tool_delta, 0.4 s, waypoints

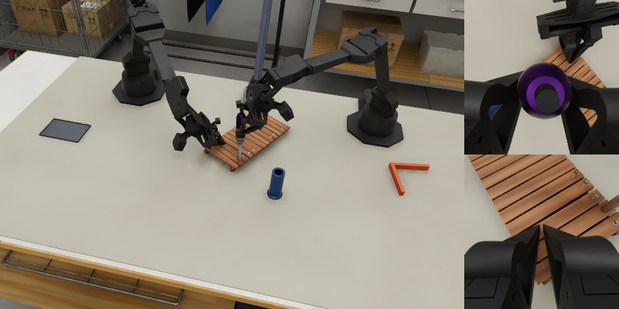R 1 852 958, 61 77 20, 31 0 -95, 4. L 56 732 882, -41 91 -2, -5 -1 100, 30. Camera 887, 3 69 73, 100 -4 0

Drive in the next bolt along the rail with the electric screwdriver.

R500500500500500500500 L505500486500500500495
